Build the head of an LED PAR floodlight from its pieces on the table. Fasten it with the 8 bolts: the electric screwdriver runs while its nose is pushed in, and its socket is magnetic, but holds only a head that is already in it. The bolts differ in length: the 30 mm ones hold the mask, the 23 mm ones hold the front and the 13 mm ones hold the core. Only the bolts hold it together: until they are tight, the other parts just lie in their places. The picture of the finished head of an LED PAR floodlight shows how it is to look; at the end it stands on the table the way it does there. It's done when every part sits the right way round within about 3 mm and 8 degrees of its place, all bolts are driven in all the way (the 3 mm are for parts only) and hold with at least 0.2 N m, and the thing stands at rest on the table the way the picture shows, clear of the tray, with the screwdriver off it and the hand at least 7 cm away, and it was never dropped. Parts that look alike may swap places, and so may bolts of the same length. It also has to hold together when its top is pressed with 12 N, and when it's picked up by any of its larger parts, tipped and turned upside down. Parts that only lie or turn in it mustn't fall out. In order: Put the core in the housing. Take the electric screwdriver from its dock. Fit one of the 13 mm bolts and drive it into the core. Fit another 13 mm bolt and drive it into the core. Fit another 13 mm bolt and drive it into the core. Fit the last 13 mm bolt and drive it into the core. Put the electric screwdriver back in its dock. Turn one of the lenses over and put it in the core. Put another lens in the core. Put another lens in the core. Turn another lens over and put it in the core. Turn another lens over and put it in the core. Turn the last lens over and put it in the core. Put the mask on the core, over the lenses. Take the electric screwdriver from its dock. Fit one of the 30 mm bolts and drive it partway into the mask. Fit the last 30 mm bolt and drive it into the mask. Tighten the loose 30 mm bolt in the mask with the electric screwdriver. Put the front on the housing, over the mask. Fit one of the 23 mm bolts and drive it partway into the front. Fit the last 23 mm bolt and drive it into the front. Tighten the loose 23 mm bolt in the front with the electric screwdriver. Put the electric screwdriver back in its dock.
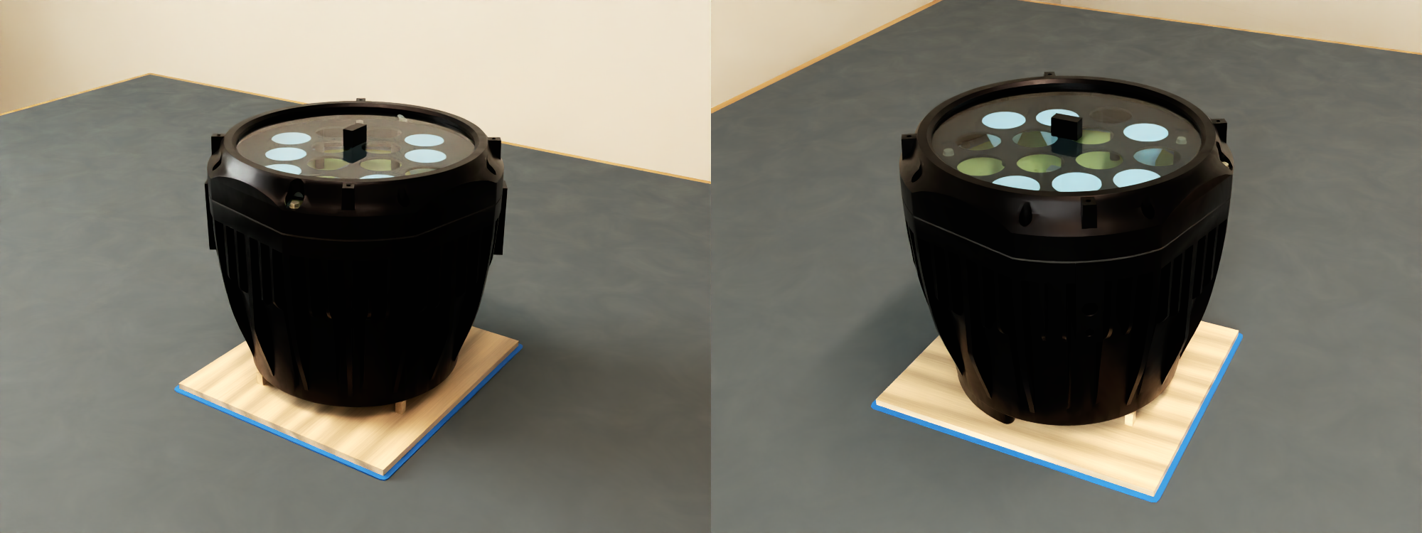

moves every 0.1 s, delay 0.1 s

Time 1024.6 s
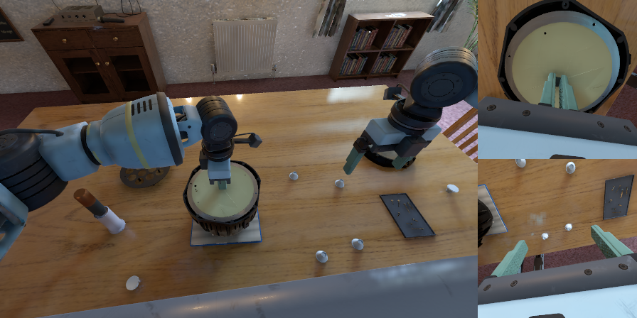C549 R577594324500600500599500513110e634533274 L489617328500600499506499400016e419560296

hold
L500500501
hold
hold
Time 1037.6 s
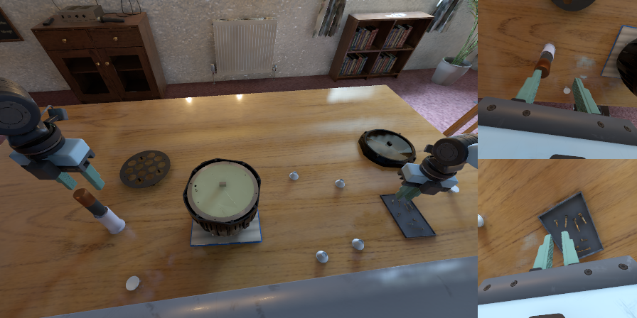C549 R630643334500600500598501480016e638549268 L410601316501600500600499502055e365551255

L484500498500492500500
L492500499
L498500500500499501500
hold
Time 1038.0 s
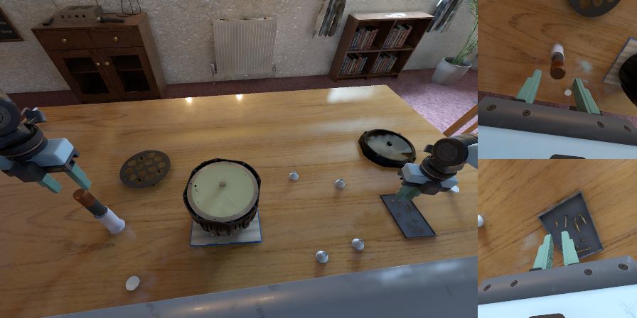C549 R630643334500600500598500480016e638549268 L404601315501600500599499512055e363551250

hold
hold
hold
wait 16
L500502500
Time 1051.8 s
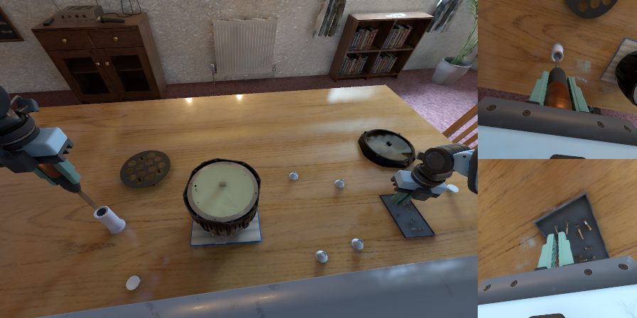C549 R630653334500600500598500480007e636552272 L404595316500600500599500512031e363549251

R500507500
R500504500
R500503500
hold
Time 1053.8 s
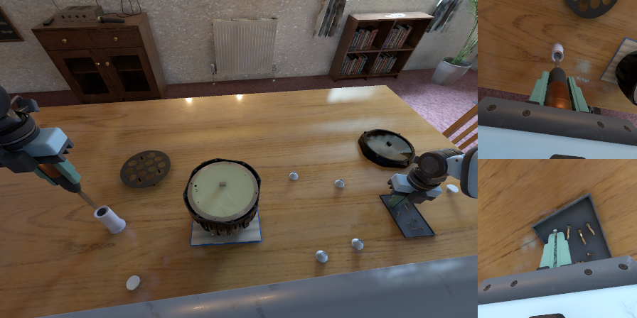C549 R630656335500600500598500480002e635554274 L404595316500600500599500512031e363549252

R497491499500498501500 L516488501501500497500
R491484500501495502500 L524485501501500496500
R483479500503491503500 L534481501501500494500
R473477500505487504500 L545476503501500492500e510492520
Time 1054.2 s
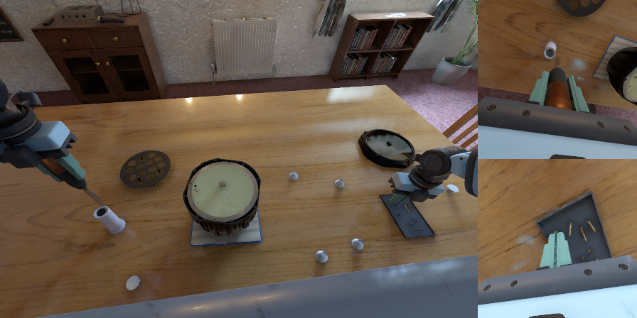C549 R628652334498600501599502484002e636553272 L411591316504600501599495512031e364548254

R464476500507482506500 L550473504501500491500
R457476500509478508500 L550474503501500491500
R453475499509476510500 L548475503501500491500
R451476496509475510500 L547479502501500491500
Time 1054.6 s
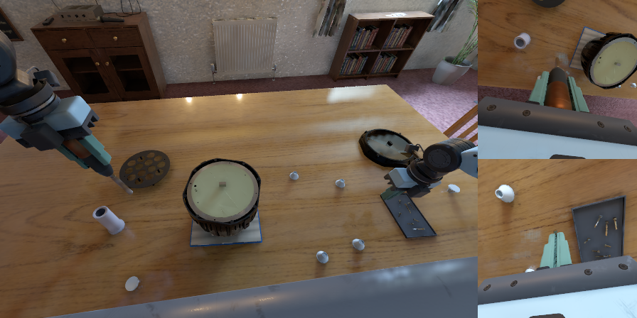C549 R613641334488599510599510511002e640549264 L431579317517599503598483512031e369544263

R451476495510474509500 L548482502501500490500e517494520
R452475494510474509500 L550484502501500490500
R452475494509475510500 L552488502501500491500
R452475494509475510500 L553493503501500491500
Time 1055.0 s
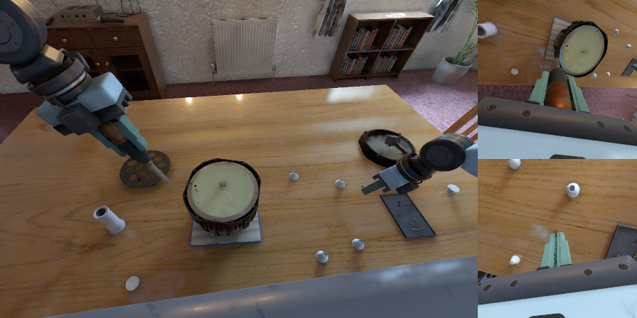C549 R591630332470594516585519550002e641549261 L453571318531595504594469512031e377542272

R451474493509474509500 L553495504502500491500
R452474493510474509500e496496509 L552496504502500491500e524502520
R453475493510475510500 L553498503501500490500
R453474493509475510500 L555499504501500490500
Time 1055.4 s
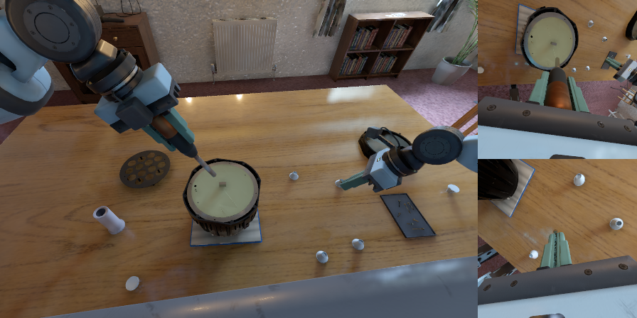C549 R570619329451586513556519581002e640548263 L476569319543590505590457511031e388543282

R453475492509474509500 L551500504501499492500
R453475492510474509500 L541500503502499493500
R454477492509476509500e487497523 L530500501502500494500e515502508
R456480493508479508500 L520499500501500495500
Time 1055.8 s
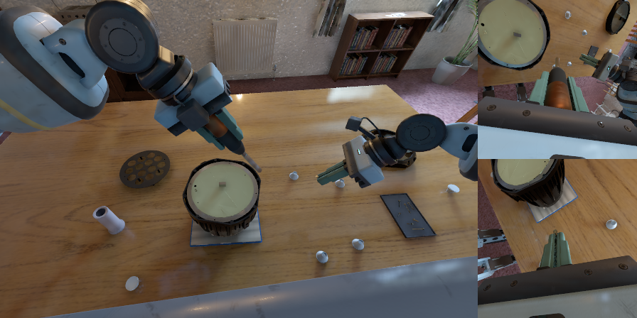C549 R549608326436577503518512598002e636547271 L498569321553584507584446511031e400546290

R461483495507483506500 L511499501
R469488495505487505500 L504500501
R478491496503492503500 L501500500
R486494498
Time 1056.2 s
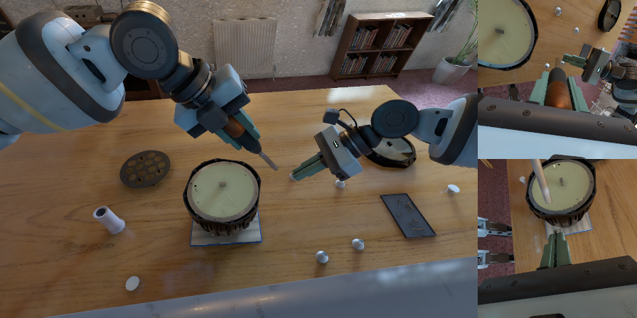C549 R532600324430571492490502600002e630547281 L504569321557582508581442511031e404546291

R493497499500499501500
R498499500
hold
hold
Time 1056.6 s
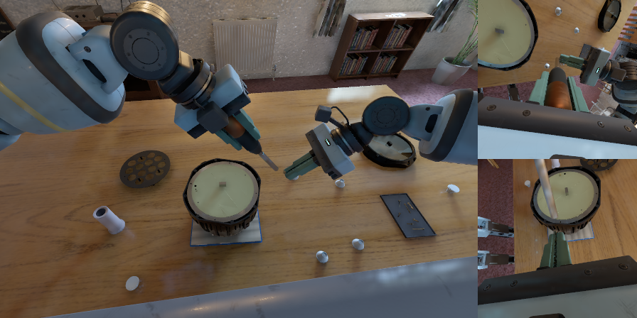C549 R528598323429570490487501599002e628547283 L504569321557582508581443510031e404546291

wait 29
R499500500
R495501500
R492502500
R492500500
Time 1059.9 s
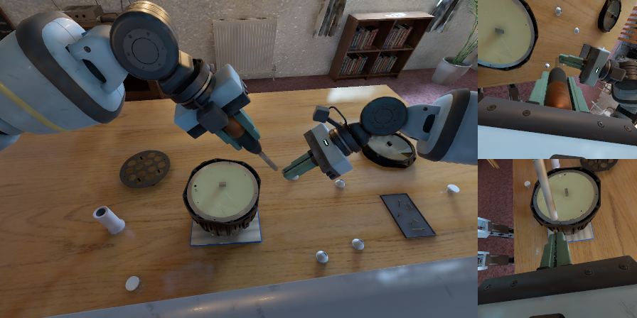C549 R526599323429570490487501599002e628547284 L504569321557582508581443510031e404546291

R493497501
R495494501e497494504
R496493500
R498495500
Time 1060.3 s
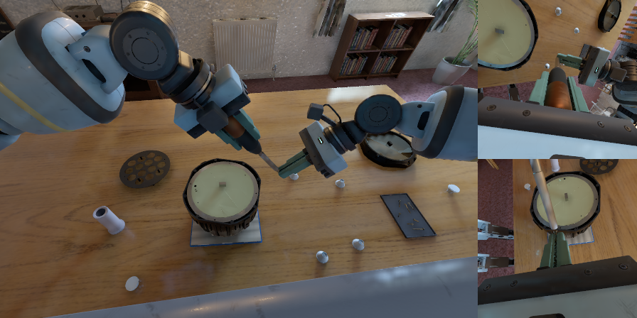C549 R524597323429570491487501599002e626546286 L504569321557582508581443511031e404546291

R499497501
R499499501
R499499500
R499499499
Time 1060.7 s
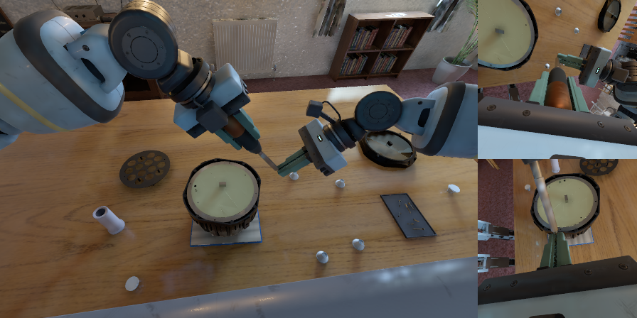C549 R523596324429570490487501599002e626545286 L504568321557582508581443510031e404546291

hold
R500499499
R501499500
hold
R500499501 L500500500500500500500
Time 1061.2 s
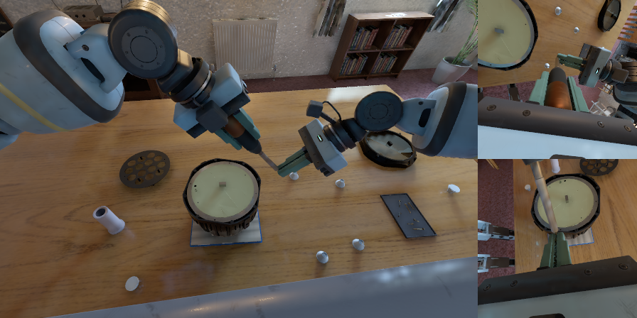C549 R523596323429570490487501599002e626545286 L504568321557582508581442510031e404546291

hold
hold
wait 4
R499498500
R498495499
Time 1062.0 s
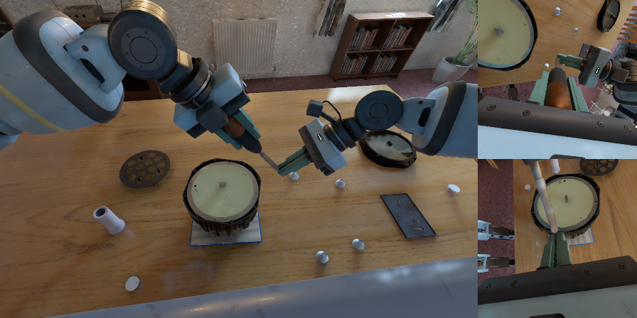C549 R523596323429570490487501599002e626545286 L504568321557581508581442510031e403546291

R496493499
R495492499
R495492500
R496493500 L501503500
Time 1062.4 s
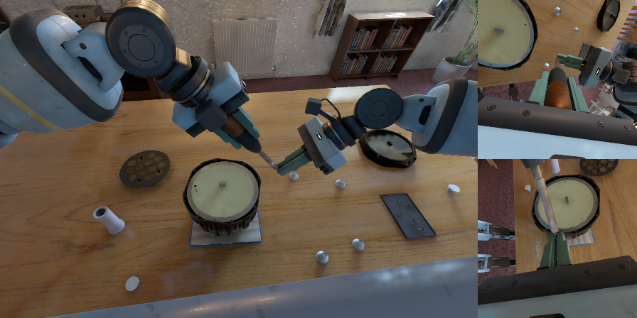C549 R522594323430570490487501599002e625544287 L504568321557581508581442510031e403546291

hold
hold
hold
R499497500
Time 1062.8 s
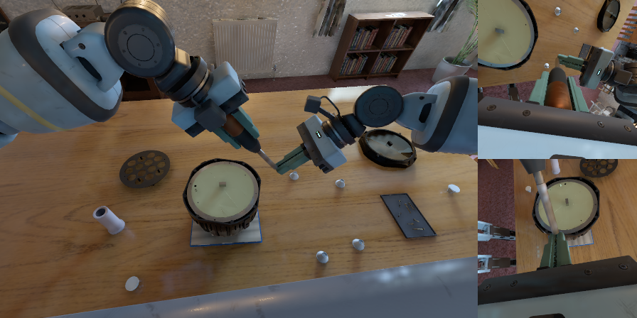C549 R522594323430570491487501599000e625544287 L504568321557582507581442510031e403546291

R500500499
R501503500
R501503501
R499499500500500500500 L499498500500500500500
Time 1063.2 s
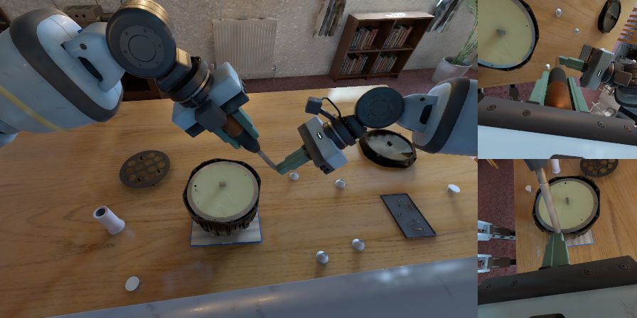C549 R522594323429570490487501599000e626544286 L504568321557582508581443511030e403546291

hold
hold
hold
R501500500 L501500500
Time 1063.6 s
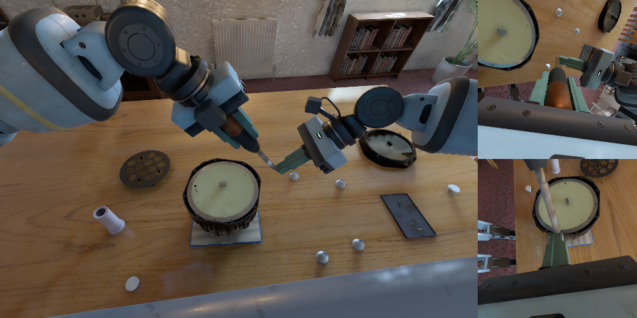C549 R522594323429570490487501599000e626544287 L503568321556582508581443511030e403546291

R501500500500500500516
hold
hold
hold
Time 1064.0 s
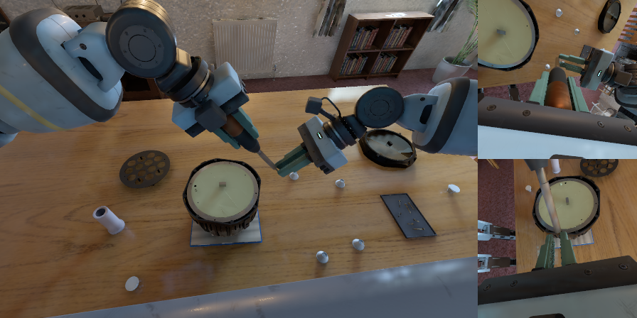C549 R522594323429570490487501599016e626544287 L503568321556582509581443511030e403546291

hold
R501499500
R503497500
R507494501
R510492501
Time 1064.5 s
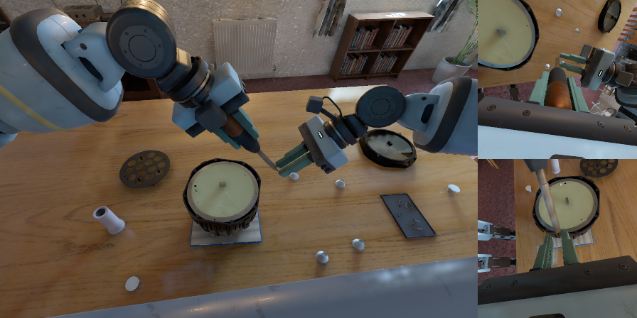C549 R523593323429570490487501599016e626544286 L503568321556582508581443511030e403546291

R512491501
R512491501
R510493501
R507494501
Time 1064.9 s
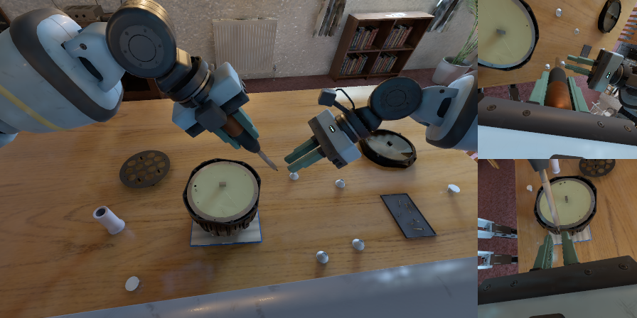C549 R528590324429570491487501599016e629544283 L503568321556582508581443511030e403546291

R504496501
hold
hold
hold
hold
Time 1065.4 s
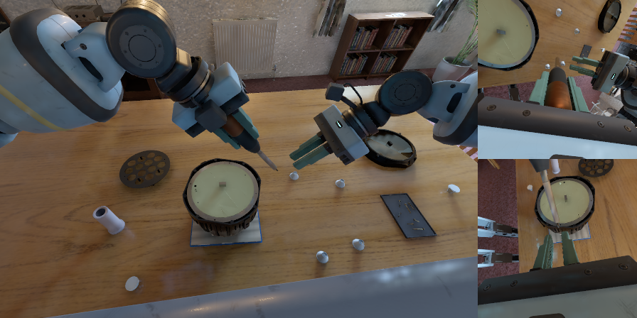C549 R530588324429570490487501599016e630543282 L503568321556582508581443511030e403546291

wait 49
R502501499
R507503499500500499500
R513506499500501497500 L499500499500500501500
R520511499500502495500 L496502496500500504500
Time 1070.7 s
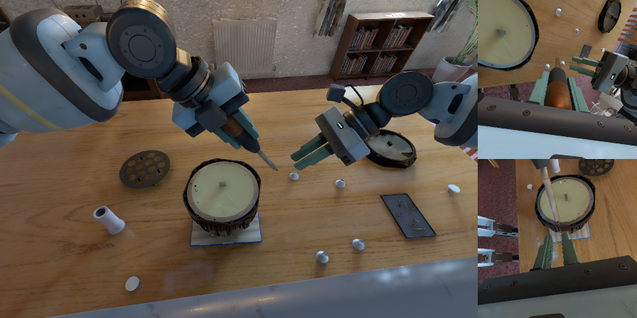C549 R531589324430571490487501599016e630544281 L503568321556582508581443511030e403546291

R528516498500502493500 L491505492499500508500
R536521497500502491500e511499482 L486508487498500513500
R542525497500503490500 L481512481498500518500
R545527498500503490500 L477515477497501523500
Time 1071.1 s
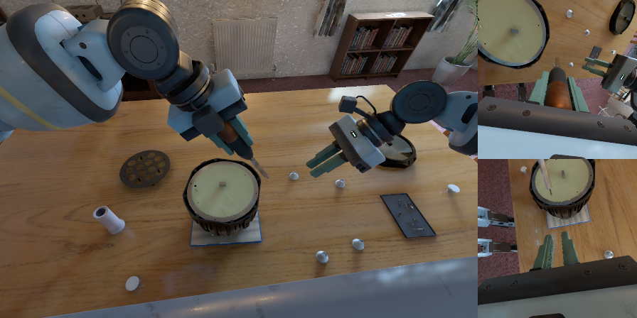C549 R543596323437577492490502600016e634545275 L500571318546589507588453512030e404543291

R546530497500503489500 L474520476496501525500
R546526498500503489500 L477517479497500523500
R547525498500503489500 L481515483498500518500
R547525499500503489500 L487511488498500512500
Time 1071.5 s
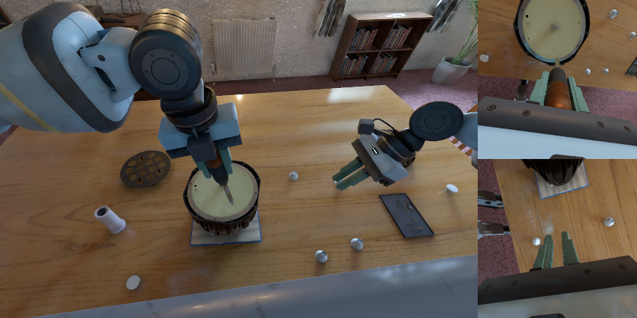C549 R563609323450586495495503600016e639547266 L489579309513599503598487512030e407537293

R546525499500504489500 L491508493499500507500
R546525499500503489500 L496505497
R548525498500503489500 L500503499500500501500
R548525497500503489500 L501501500
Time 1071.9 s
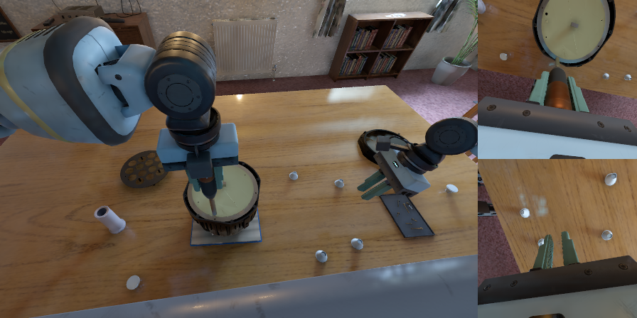C549 R584620322464593497501503600016e642548259 L485583305501600501599499512030e409536293

R547525497500503489500
R547523497501503489500
R547523497501504489500
R546525498500504489500
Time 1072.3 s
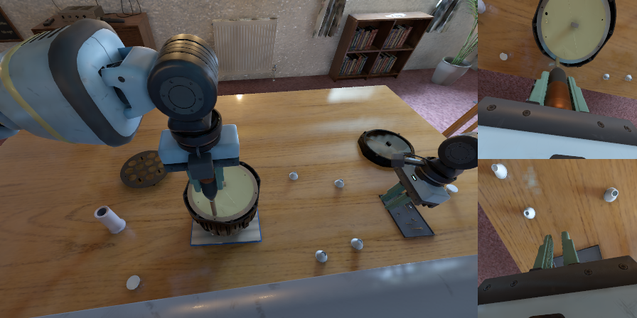C549 R605630321479598499506503600016e643549254 L485584305500600501599500512030e409536293

R544525498500503490500
R539522497500502491500
R533516496500502492500
R523510498500502494500
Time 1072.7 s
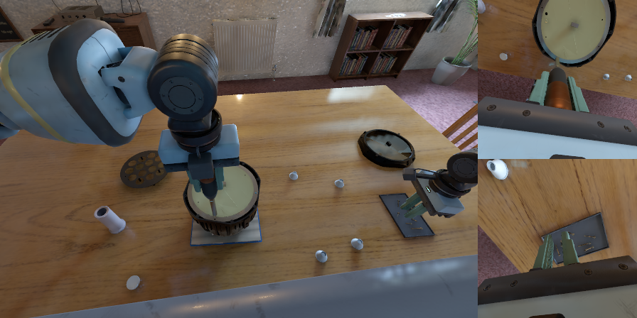C549 R624641320494600499511502599016e644550253 L485584305500600501599500512030e409536293

R514506498
R506502499500500498500
hold
hold
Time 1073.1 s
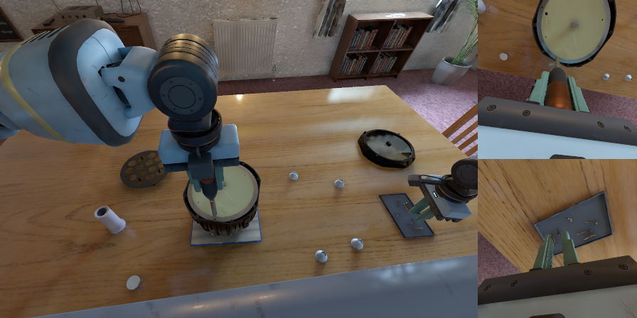C549 R631644319500600499513501599016e644551253 L485584305500600501599500512030e409536293

hold
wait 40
L500500499
L499501498
L499502498
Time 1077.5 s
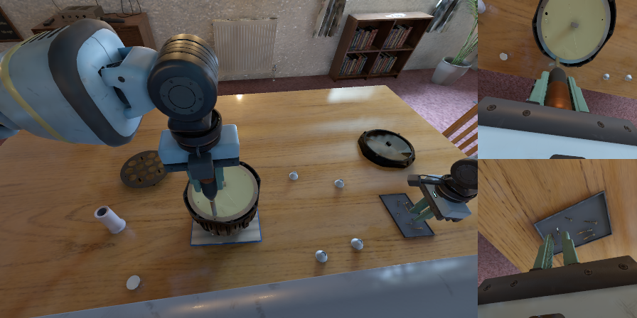C549 R631644319500600499513501599016e644551253 L485584305500600501599500512030e409536293

L499503498
L500503499
L500502500
L500501500
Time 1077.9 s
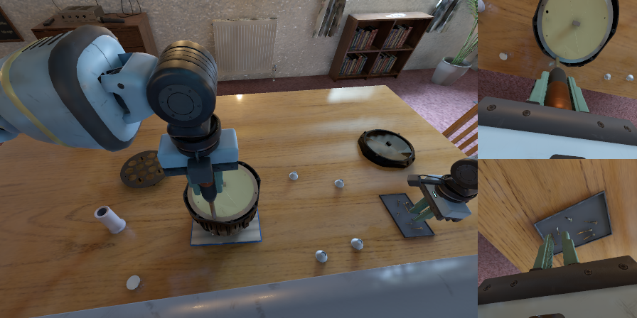C549 R631644319500600499513501599016e644551253 L485585304500600501599500512030e409537293

L500502500
L500503500
L500502500
L500502500
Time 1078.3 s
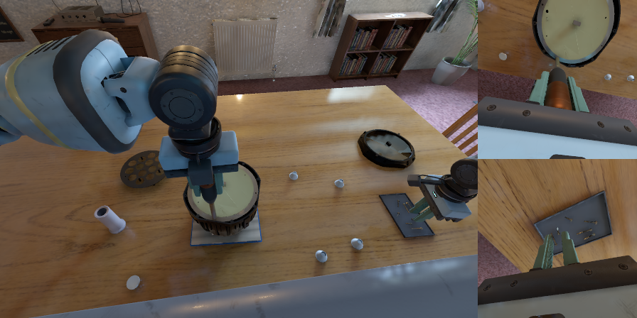C549 R631644319500600499513501599016e644551253 L485587304500600501599500512030e409538294

L500502500
L500502500
hold
hold
L500499500
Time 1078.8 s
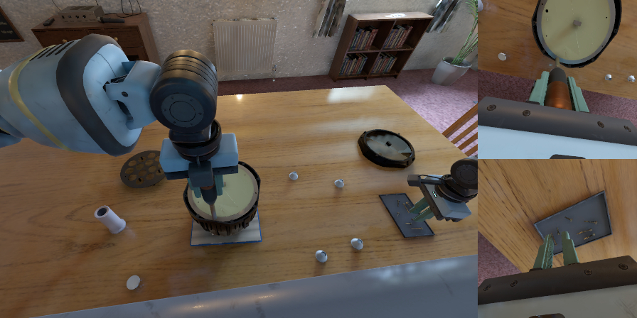C549 R631644319500600499513501599016e644551253 L485588304500600501599500512030e409538294

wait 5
L500501500
L501503500
L500506500
L500506500
hold
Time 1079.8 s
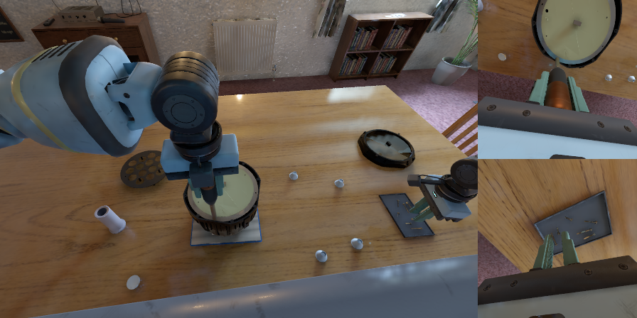C549 R631644319500600499513501599016e644551253 L485588304500600501599500512030e409539294

L500504500
L500505500
hold
hold
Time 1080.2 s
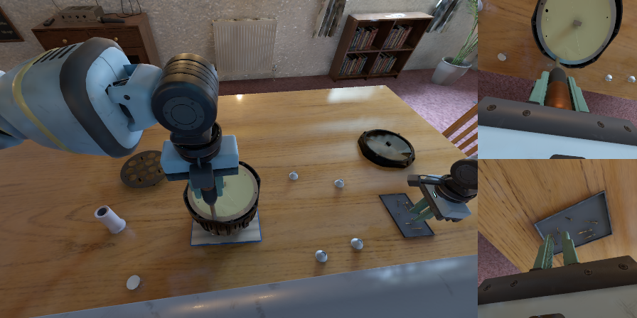C549 R631644319500600499513501599016e644551253 L485589304500600501599500512030e409539294

L500505500
hold
hold
hold
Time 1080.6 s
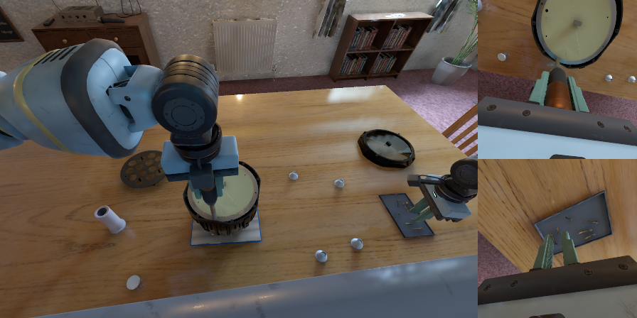C549 R631644319500600499513501599016e644551253 L485589304500600501599500512030e409539294

hold
hold
hold
L500505500
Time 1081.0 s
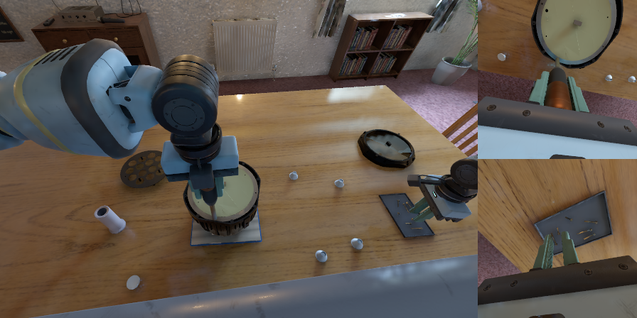C549 R631644319500600499513501599016e644551253 L485589304500600501599500512030e409539294

hold
L500505500
L500506500
hold
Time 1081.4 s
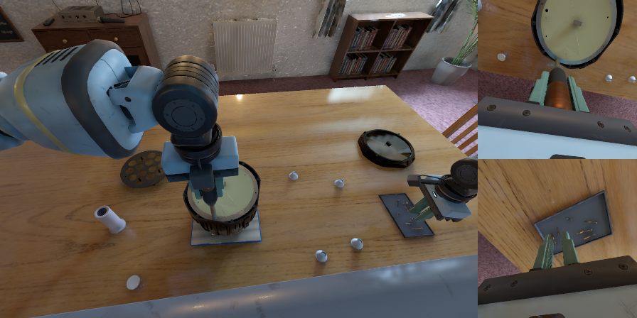C549 R631644319500600499513501599016e644551253 L485589304500600501599500512030e409539294

hold
hold
hold
hold
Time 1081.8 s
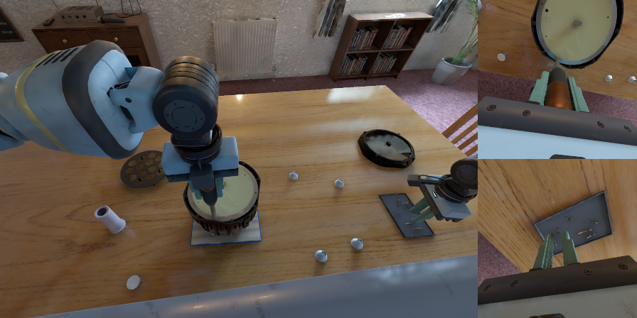C549 R631644319500600499513501599016e644551253 L485589304500600501599500512030e409539294

hold
L500506500
hold
hold
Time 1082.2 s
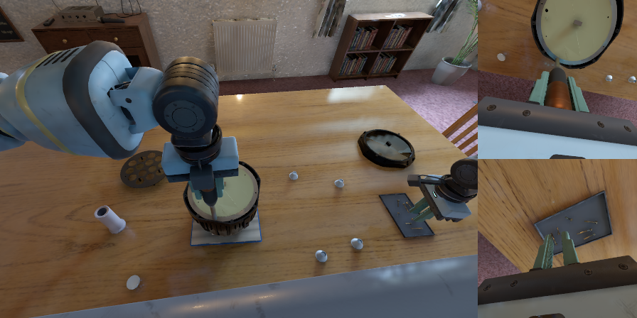C549 R631644319500600499513501599016e644551253 L485589304500600501599500512030e409539294

hold
hold
hold
L500506500
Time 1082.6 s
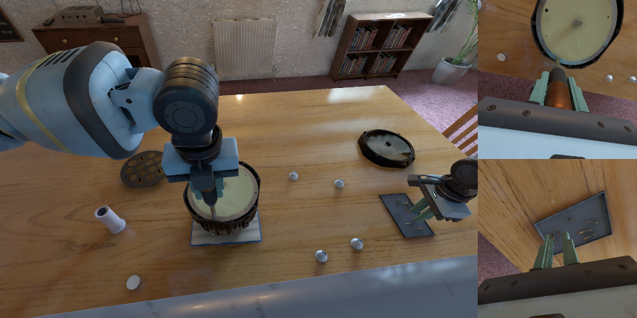C549 R631644319500600499513501599016e644551253 L485590304500600501599500512030e409540294

hold
hold
hold
L500506500
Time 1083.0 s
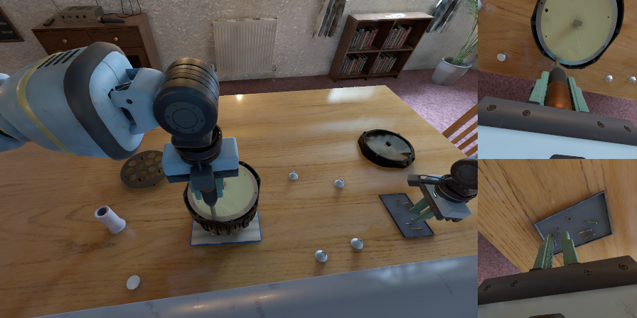C549 R631644319500600499513501599016e644551253 L485590304500600501599500512030e409540294

hold
hold
L500506500
hold
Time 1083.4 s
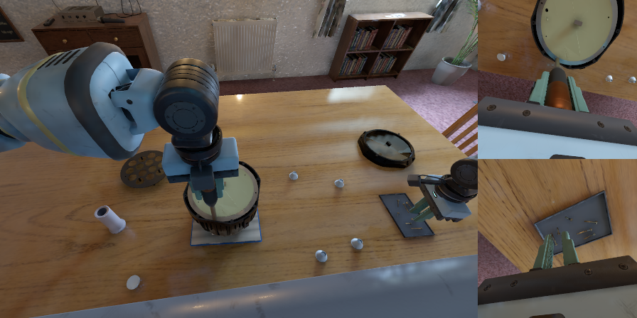C549 R631644319500600499513501599016e644551253 L485590304500600501599500513030e409540294

hold
hold
hold
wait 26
R500500500500500500493
